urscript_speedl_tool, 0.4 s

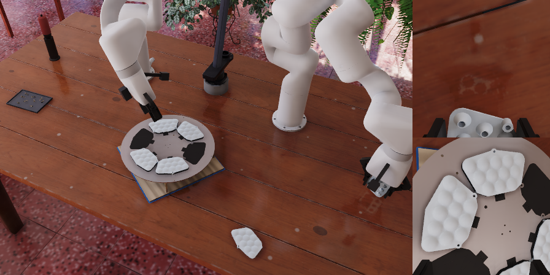R -182 861 991, 36 92 -18, 46 -34 -82, 80. L 513 956 762, -5 100 2, -73 -5 68, 61. Camera 1015, 0 70 71, 100 0 0

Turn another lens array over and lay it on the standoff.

speedl(in_tool([-0.024, 0.023, -0.025, -0.34, 0.20, -0.19]), a=5) # right
rq_move(27) # right
speedl(in_tool([0.154, 0.143, -0.080, -0.47, 0.02, -1.09]), a=5) # left
rq_move(106) # left
